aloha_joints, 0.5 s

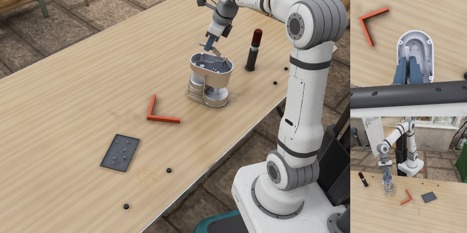R joints 87 11 101 15 59 -57, 131 -510 1021, 23 -18 -96, -61 -79 0, 5. Torso joints 380. Base. Camera 508 372 1679, -19 -65 -74, -96 27 1
[1.525, 0.191, 1.756, 0.269, 1.023, -0.991, 0.04, 0.380, 0.000, 0.000, 0.000]

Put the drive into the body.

[1.568, 0.201, 1.794, 0.310, 0.944, -1.011, 0.00, 0.380, 0.000, 0.000, 0.000]
